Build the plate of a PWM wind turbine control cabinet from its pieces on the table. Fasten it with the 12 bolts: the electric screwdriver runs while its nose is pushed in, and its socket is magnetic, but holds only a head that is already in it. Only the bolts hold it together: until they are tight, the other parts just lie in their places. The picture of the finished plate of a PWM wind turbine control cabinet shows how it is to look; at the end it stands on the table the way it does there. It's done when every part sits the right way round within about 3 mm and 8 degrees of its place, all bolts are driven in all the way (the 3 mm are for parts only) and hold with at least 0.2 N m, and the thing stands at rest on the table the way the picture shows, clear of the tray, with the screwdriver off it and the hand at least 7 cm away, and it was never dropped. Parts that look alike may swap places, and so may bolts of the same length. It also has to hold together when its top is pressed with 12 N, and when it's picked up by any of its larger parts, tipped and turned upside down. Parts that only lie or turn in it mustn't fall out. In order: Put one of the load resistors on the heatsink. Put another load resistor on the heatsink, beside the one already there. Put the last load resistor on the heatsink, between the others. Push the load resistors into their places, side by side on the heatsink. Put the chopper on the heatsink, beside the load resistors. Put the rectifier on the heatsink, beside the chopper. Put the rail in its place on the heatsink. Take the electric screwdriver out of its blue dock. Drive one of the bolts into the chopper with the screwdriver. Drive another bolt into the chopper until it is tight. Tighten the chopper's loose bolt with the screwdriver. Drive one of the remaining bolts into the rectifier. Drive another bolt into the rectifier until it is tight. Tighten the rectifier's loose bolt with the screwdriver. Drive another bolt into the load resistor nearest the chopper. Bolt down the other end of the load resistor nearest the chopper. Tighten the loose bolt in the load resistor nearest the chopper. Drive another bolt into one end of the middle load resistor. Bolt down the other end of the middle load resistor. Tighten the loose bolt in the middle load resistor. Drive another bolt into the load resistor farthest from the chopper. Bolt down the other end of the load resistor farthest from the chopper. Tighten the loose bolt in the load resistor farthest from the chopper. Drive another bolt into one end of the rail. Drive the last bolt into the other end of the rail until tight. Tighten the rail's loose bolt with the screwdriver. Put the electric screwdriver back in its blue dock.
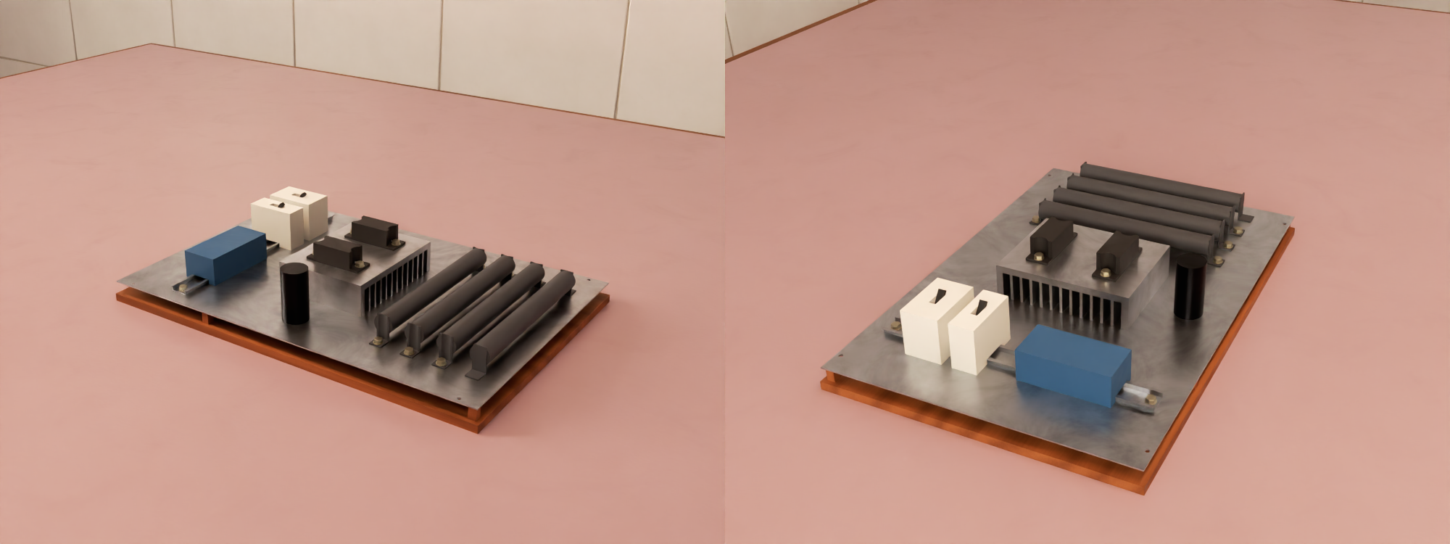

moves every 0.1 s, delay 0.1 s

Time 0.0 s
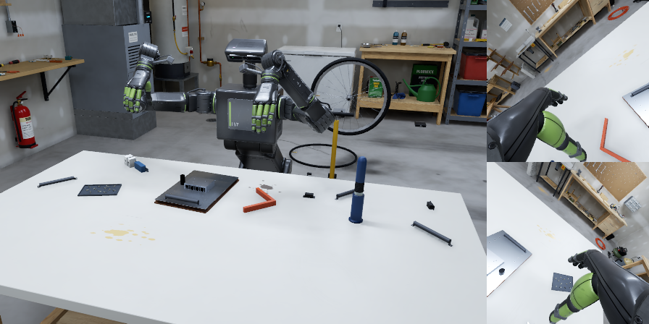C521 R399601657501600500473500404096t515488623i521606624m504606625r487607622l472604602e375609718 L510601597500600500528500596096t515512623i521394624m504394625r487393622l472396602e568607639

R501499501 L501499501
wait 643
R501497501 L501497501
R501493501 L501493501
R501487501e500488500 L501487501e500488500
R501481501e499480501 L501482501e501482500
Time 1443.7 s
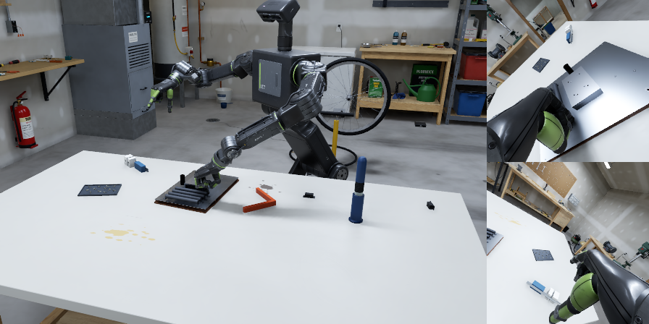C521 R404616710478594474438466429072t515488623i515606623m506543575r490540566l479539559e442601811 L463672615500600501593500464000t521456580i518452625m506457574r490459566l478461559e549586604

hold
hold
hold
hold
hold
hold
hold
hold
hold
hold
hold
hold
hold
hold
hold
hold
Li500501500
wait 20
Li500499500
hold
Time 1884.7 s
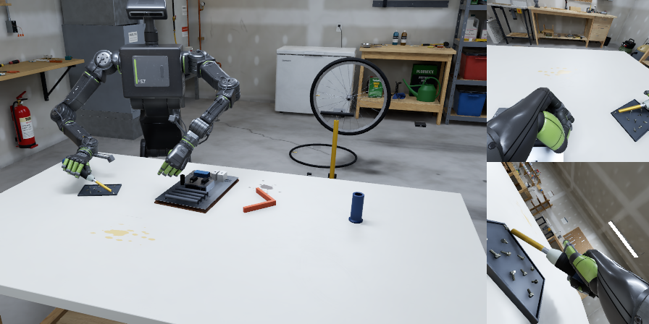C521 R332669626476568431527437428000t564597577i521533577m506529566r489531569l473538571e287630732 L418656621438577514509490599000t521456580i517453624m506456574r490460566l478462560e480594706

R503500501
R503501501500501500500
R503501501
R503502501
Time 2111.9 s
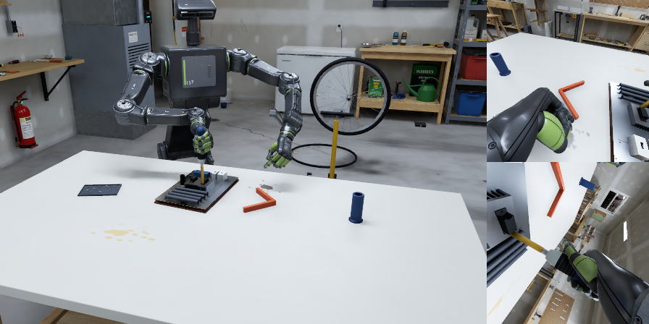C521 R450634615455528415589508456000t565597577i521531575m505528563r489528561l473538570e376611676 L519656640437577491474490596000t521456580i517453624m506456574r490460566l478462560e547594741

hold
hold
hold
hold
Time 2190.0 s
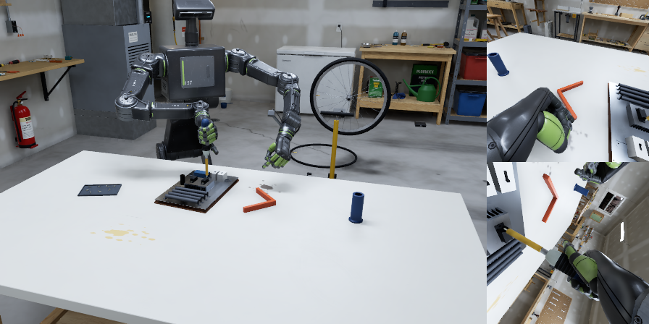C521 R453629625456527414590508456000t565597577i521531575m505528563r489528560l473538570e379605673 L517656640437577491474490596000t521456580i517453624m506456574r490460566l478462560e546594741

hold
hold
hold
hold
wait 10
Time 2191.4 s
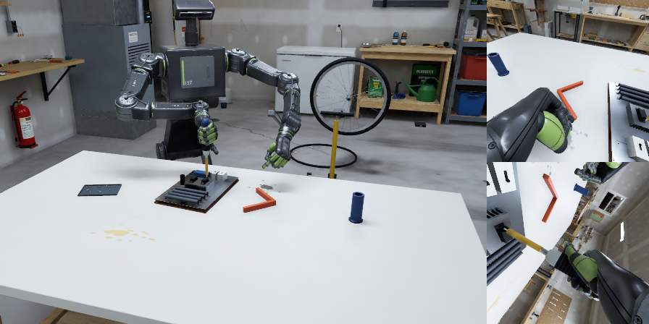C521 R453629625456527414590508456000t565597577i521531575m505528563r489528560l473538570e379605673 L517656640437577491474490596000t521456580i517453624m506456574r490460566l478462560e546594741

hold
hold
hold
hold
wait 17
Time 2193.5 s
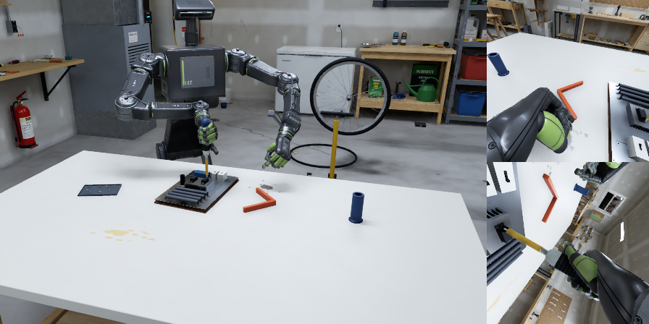C521 R453629625456527414590508456000t565597577i521531575m505528563r489528560l473538570e379605673 L517656640437577491474490596000t521456580i517453624m506456574r490460566l478462560e546594741

hold
hold
hold
hold
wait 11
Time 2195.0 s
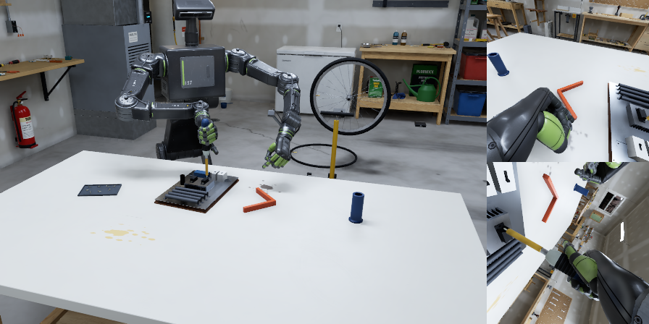C521 R453629625456527414590508456000t565597577i521531575m505528563r489528560l473538570e379605673 L517656640437577491474490596000t521456580i517453624m506456574r490460566l478462560e546594741

hold
hold
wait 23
R500499501
R499502501
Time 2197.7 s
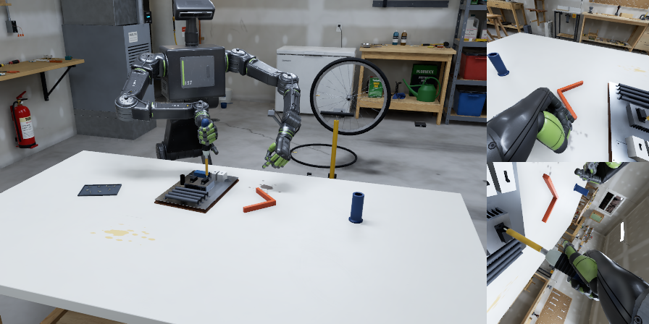C521 R453629625456527414590508456000t565597577i521531575m505528563r489528560l473538570e379605673 L517656640437577491474490596000t521456580i517453624m506456574r490460566l478462560e546594741

R499505502500501499500
R499505501
R499503501500500500500
R499501501
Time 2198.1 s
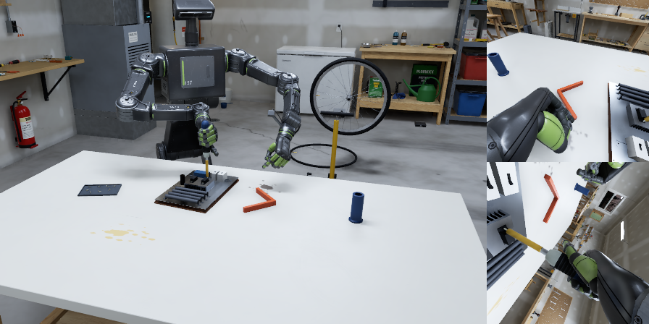C521 R453631625455527415589507456000t565597577i521531575m505528563r489528560l473538570e379607673 L517656640437577491474490596000t521456580i517453624m506456574r490460566l478462560e546594741

R499500501
hold
hold
hold
hold
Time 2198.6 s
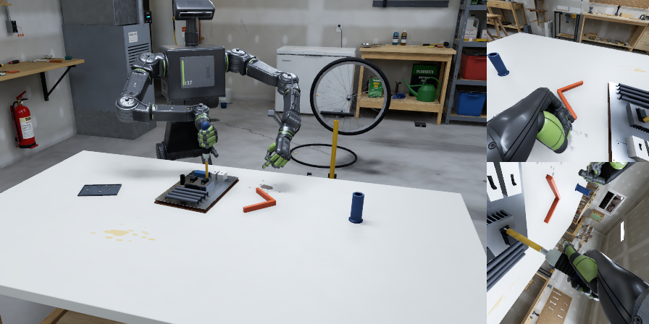C521 R453632625456527415589507456000t565597577i521531575m505528563r489528560l473538570e379607673 L517656640437577491474490596000t521456580i517453624m506456574r490460566l478462560e546594741

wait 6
R500499501
hold
hold
hold
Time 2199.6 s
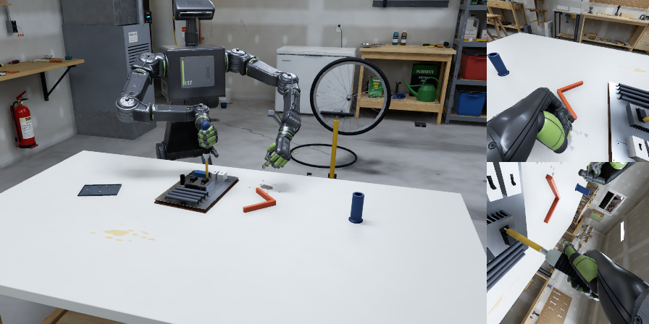C521 R453632625456527415589507456000t565597577i521531575m505528563r489528560l473538570e379607673 L518656640437577491474490596000t521456580i517453624m506456574r490460566l478462560e546594741

hold
hold
hold
hold
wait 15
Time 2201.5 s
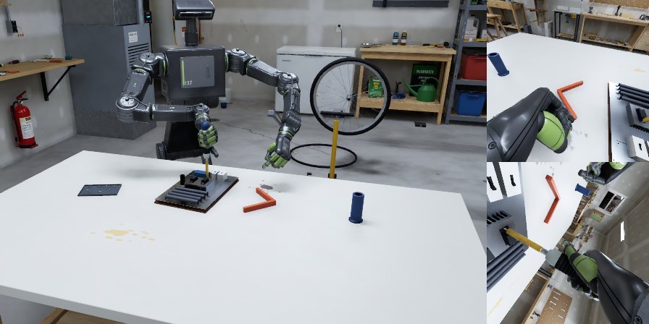C521 R453632625456527415589507456000t565597577i521531575m505528563r489528560l473538570e379607673 L517656640437577491474490596000t521456580i517453624m506456574r490460566l478462560e546594741

R499498501
hold
R498497500
hold
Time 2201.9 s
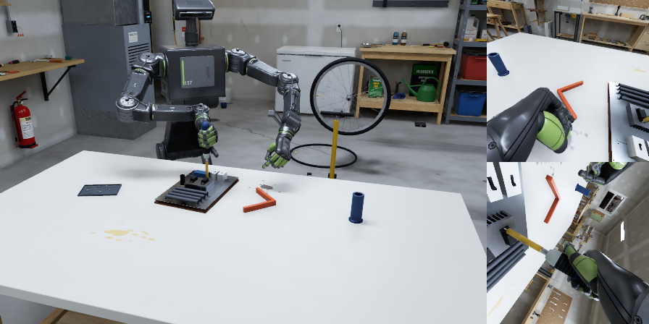C521 R453632625456527415589507456000t565597577i521531575m505528563r489528560l473538570e379607673 L517656640437577491474490596000t521456580i517453624m506456574r490460566l478462560e546594741

R499498500
hold
R500500501
hold
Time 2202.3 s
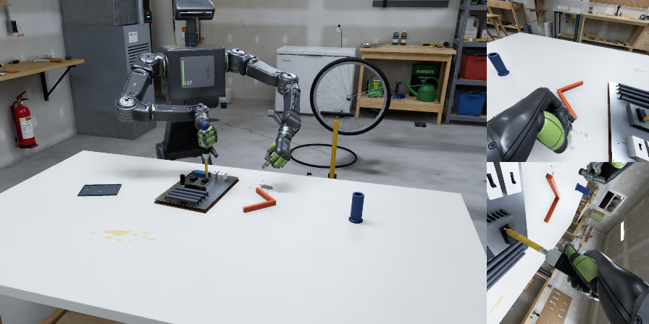C521 R453631625456527415589507456000t565597577i521531575m505528563r489528560l473538570e379607673 L517656640437577491474490596000t521456580i517453624m506456574r490460566l478462560e546594741

hold
hold
R500500501
hold
hold
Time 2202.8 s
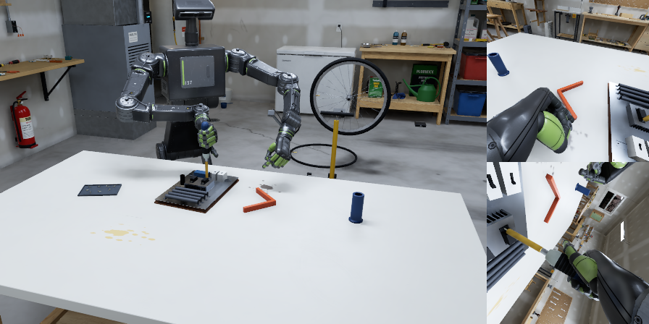C521 R453632625456527415589508456000t565597577i521531575m505528563r489528560l473538570e379607673 L517656640437577491474490596000t521456580i517453624m506456574r490460566l478462560e546594741

R500497502
hold
R499497502
R498498501
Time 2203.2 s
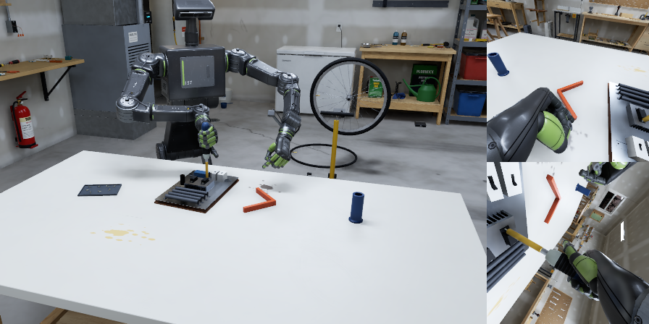C521 R453632625456527415589507456000t565597577i521531575m505528563r489528560l473538570e379607673 L517656640437577491474490596000t521456580i517453624m506456574r490460566l478462560e546594741

hold
hold
hold
hold
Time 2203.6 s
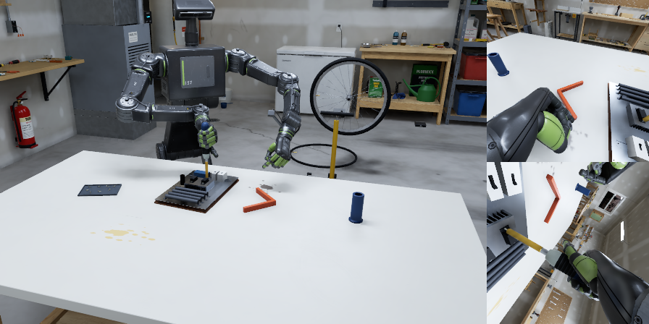C521 R453632625456527414589507456000t565597577i521531575m505528563r489528560l473538570e379607673 L518656640437577491474490596000t521456580i517453624m506456574r490460566l478462560e546594741

hold
hold
hold
hold
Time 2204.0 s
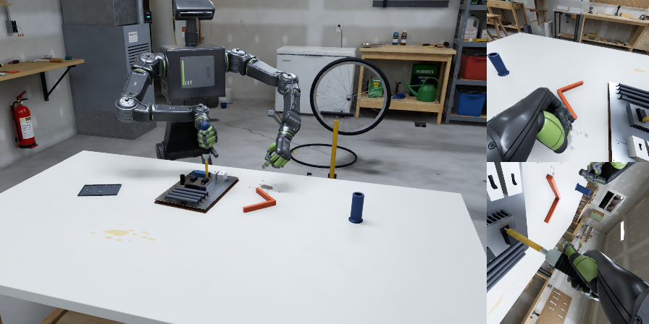C521 R453632625456527415589507456000t565597577i521531575m505528563r489528560l473538570e379607673 L518656640437577491474490596000t521456580i517453624m506456574r490460566l478462560e546594741

hold
hold
R500498501
hold
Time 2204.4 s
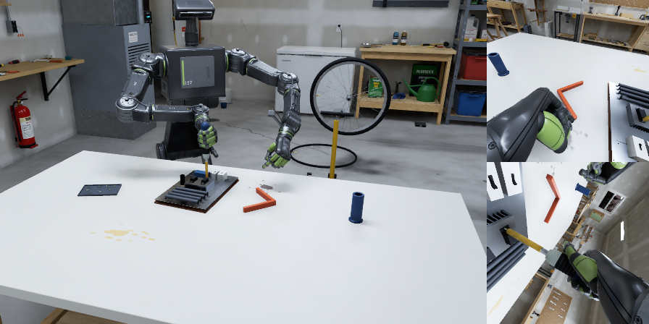C521 R453632625456527415589507456000t565597577i521531575m505528563r489528560l473538570e379607673 L518656640437577491474490596000t521456580i517453624m506456574r490460566l478462560e546594741

hold
hold
hold
hold
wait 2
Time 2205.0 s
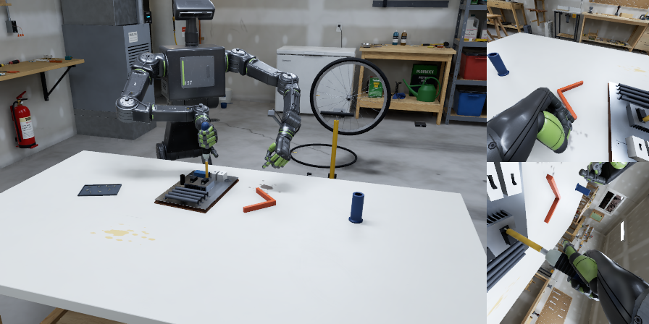C521 R453632625456527415589507456000t565597577i521531575m505528563r489528560l473538570e379607673 L517656640437577491474490596000t521456580i517453624m506456574r490460566l478462560e546594741

hold
hold
hold
hold
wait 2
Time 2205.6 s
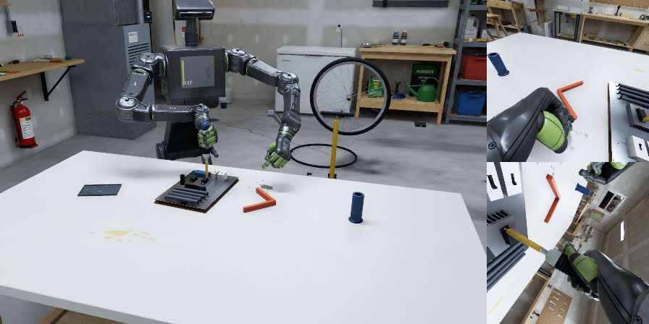C521 R453632625456527415589507456000t565597577i521531575m505528563r489528560l473538570e379607673 L517656640437577491474490596000t521456580i517453624m506456574r490460566l478462560e546594741

hold
hold
R499499501
R499500501
R499501501
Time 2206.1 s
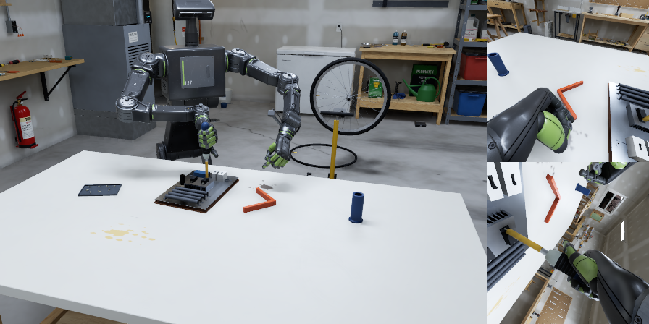C521 R453632625456527415589507456000t565597577i521531575m505528563r489528560l473538570e379607673 L517656640437577491474490596000t521456580i517453624m506456574r490460566l478462560e546594741

hold
hold
hold
hold
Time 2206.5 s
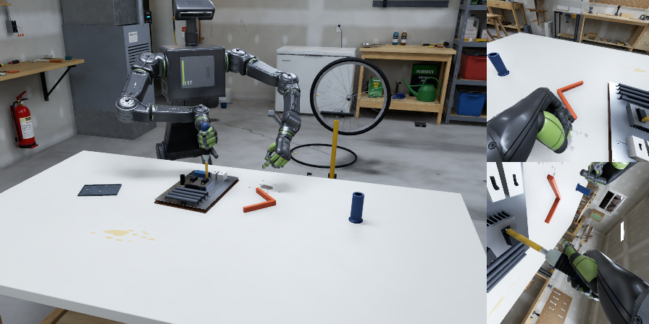C521 R453633625455527415589507456000t565597577i521531575m505528563r489528560l473538570e379607674 L518656640437577491474490596000t521456580i517453624m506456574r490460566l478462560e546594741

hold
hold
hold
hold
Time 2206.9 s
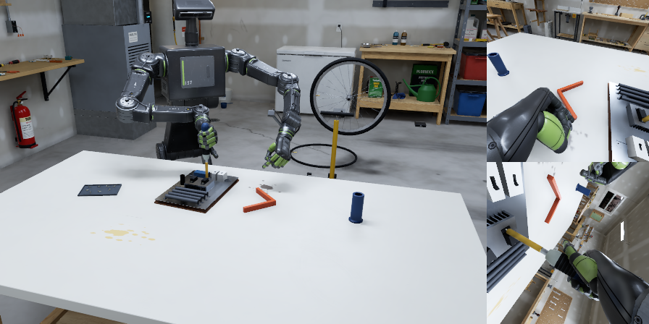C521 R453633625456527415589507456000t565597577i521531575m505528563r489528560l473538570e379607674 L517656640437577491474490596000t521456580i517453624m506456574r490460566l478462560e546594741

hold
hold
hold
hold
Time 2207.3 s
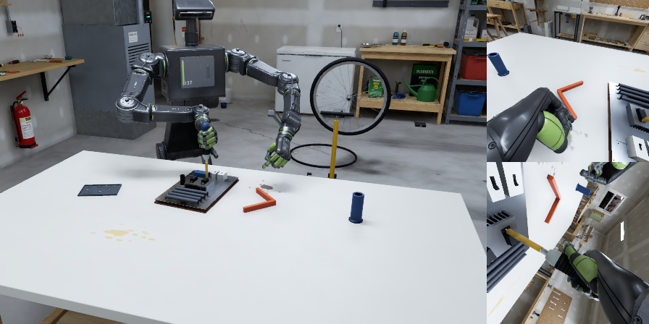C521 R453633625456527415589507456000t565597577i521531575m505528563r489528560l473538570e379607674 L518656640437577491474490596000t521456580i517453624m506456574r490460566l478462560e546594741

hold
hold
hold
hold
hold
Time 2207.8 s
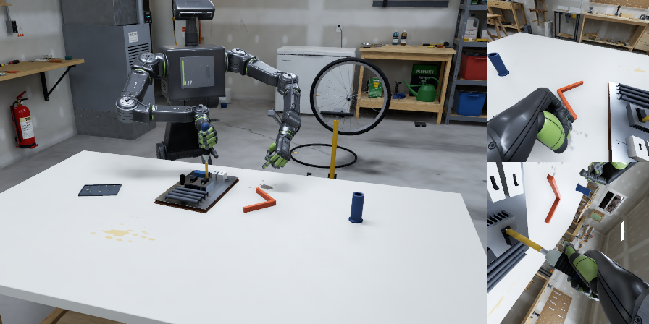C521 R453633625456527415589507456000t565597577i521531575m505528563r489528560l473538570e379607674 L518656640437577491474490596000t521456580i517453624m506456574r490460566l478462560e546594741

hold
hold
hold
hold
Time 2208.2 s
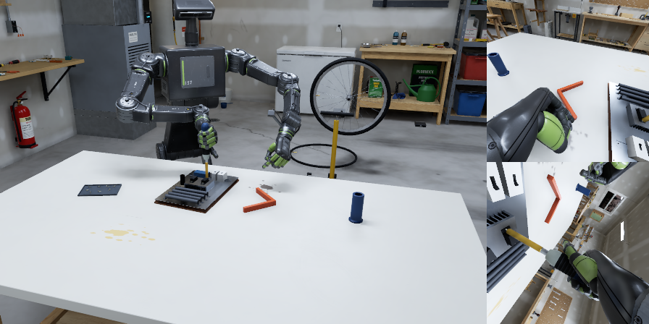C521 R453633625456527415589507456000t565597577i521531575m505528563r489528560l473538570e379607674 L517656640437577491474490596000t521456580i517453624m506456574r490460566l478462560e546594741

hold
R500498501
hold
R500498501
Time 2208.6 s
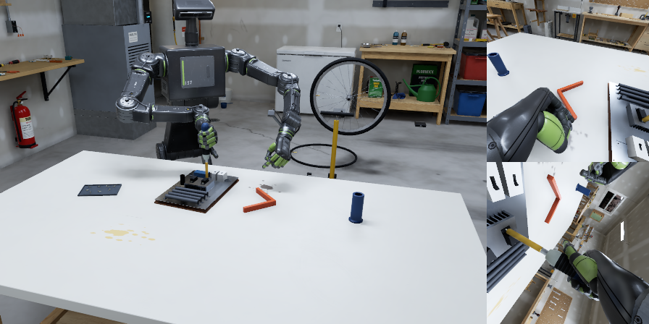C521 R453633625456527415589507456000t565597577i521531575m505528563r489528560l473538570e379607674 L517656640437577491474490596000t521456580i517453624m506456574r490460566l478462560e546594741

hold
hold
hold
hold
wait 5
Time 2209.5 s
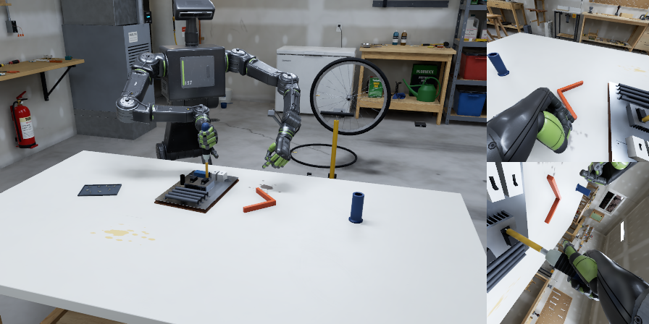C521 R453632625456527415589507456000t565597577i521531575m505528563r489528560l473538570e379607673 L517656640437577491474490596000t521456580i517453624m506456574r490460566l478462560e546594741

hold
hold
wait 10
R499500501
R499500500
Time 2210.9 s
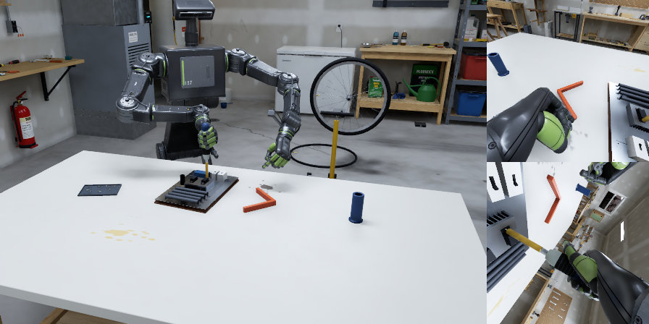C521 R453632625456527415589507456000t565597577i521531575m505528563r489528560l473538570e379607673 L517656640437577491474490596000t521456580i517453624m506456574r490460566l478462560e546594741

R499500499
hold
hold
R500499501
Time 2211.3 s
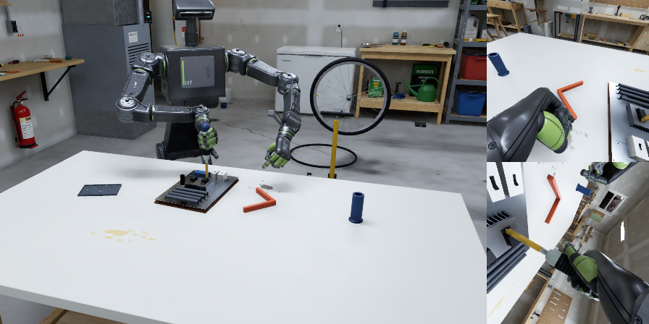C521 R453633624456527415589507456000t565597577i521531575m505528563r489528560l473538570e379608674 L518656640437577491474490596000t521456580i517453624m506456574r490460566l478462560e546594741

hold
R500498502
hold
hold
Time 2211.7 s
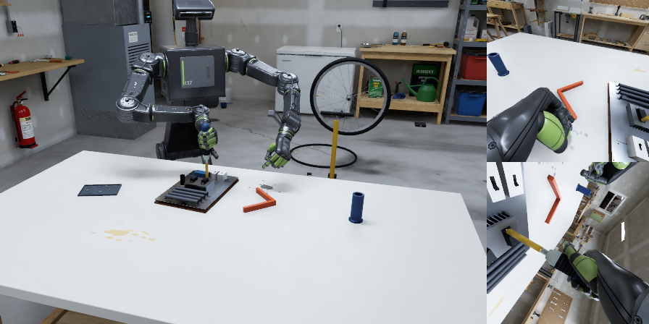C521 R453633624456527415589508456000t565597577i521531575m505528563r489528560l473538570e379608674 L517656640437577491474490596000t521456580i517453624m506456574r490460566l478462560e546594741

R499499502
R498499502
R498499501
R499499500r500502496
hold
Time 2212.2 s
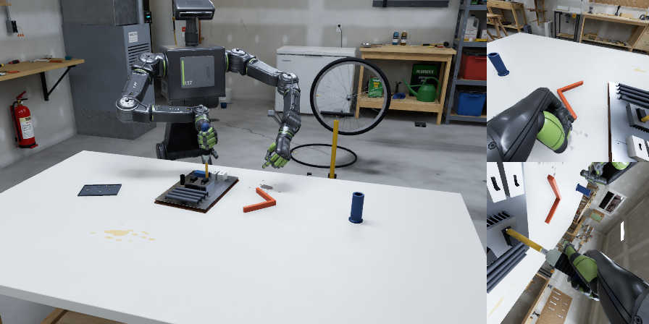C521 R453633625456527414589507456000t564597577i521531575m505528563r489528560l473538570e379608674 L517656640437577491474490596000t521456580i517453624m506456574r490460566l478462560e546594741

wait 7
R500499501
hold
hold
hold
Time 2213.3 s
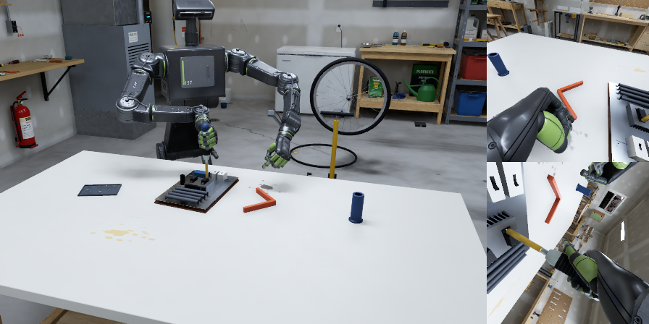C521 R453633624456527415589507456000t565597577i521531575m505528563r489528560l473538570e379608674 L517656640437577491474490596000t521456580i517453624m506456574r490460566l478462560e546594741

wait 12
R499500500
R499501500
R498502500
R498503500
R499504500
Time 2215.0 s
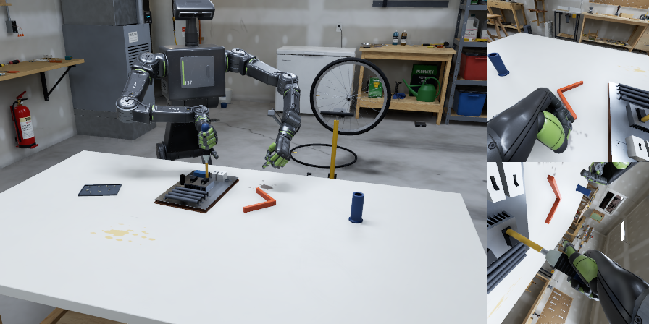C521 R453633624456527415590507456000t565597577i521531575m505528563r489528560l473538570e379608674 L517656640437577491474490596000t521456580i517453624m506456574r490460566l478462560e546594741

hold
R498503500
hold
hold
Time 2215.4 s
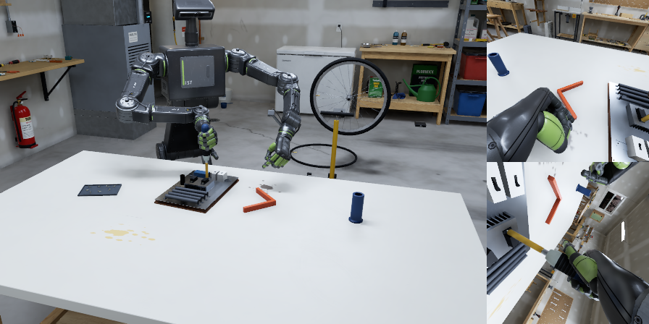C521 R453634624456528415590507456000t564597577i521531575m505528563r489528560l473538570e379608674 L517656640437577491474490596000t521456580i517453624m506456574r490460566l478462560e546594741

R499503501
hold
hold
hold
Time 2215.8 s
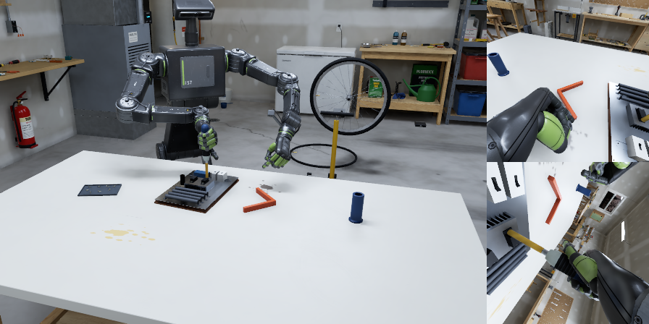C521 R453634624456528415590507456000t564597577i521531575m505528563r489528560l473538570e379608674 L517656640437577491474490596000t521456580i517453624m506456574r490460566l478462560e546594741

R499503501
hold
R498503501
hold
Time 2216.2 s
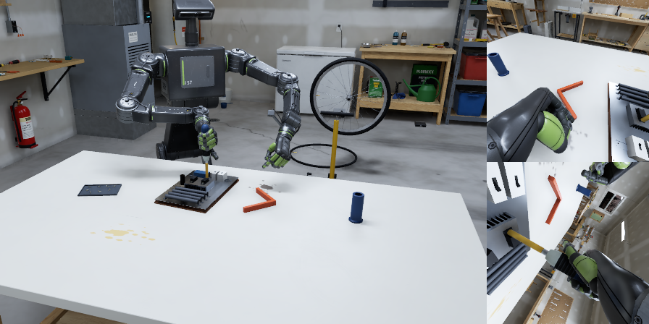C521 R453634624456528415590507456000t564597577i521531575m505528563r489528560l473538570e379608674 L517656640437577491474490596000t521456580i517453624m506456574r490460566l478462560e546594741

hold
R499503501
hold
hold
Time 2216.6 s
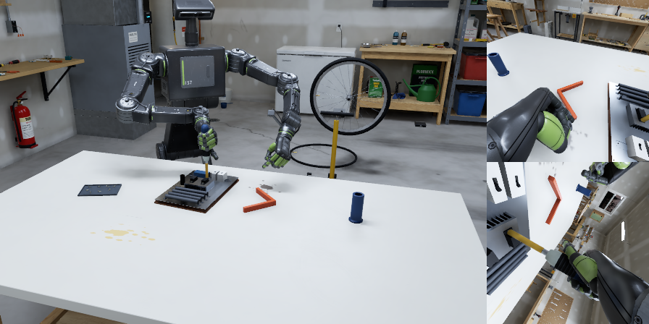C521 R453634624456528415590507456000t564597577i521531575m505528563r489528560l473538570e379608674 L517656640437577491474490596000t521456580i517453624m506456574r490460566l478462560e546594741

R498503501
hold
hold
R499503501
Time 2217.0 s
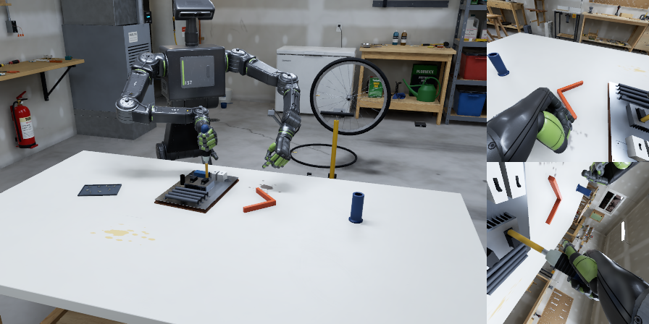C521 R453634624456528415590507456000t564597577i521531575m505528563r489528560l473538570e378608674 L517656640437577491474490596000t521456580i517453624m506456574r490460566l478462560e546594741

R499504501
hold
hold
hold
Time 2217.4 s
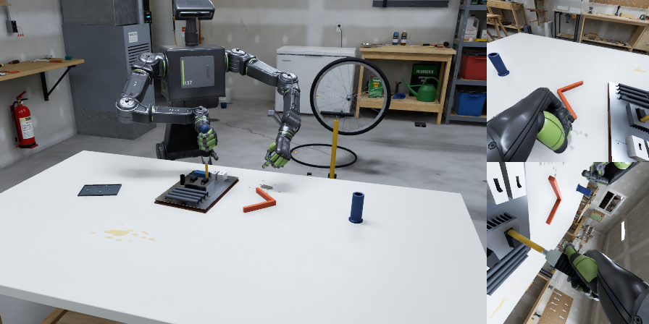C521 R453635624456528415590507456000t564597577i521531575m505528563r489528560l473538570e379608674 L517656640437577491474490596000t521456580i517453624m506456574r490460566l478462560e546594741

hold
hold
R498503501
hold
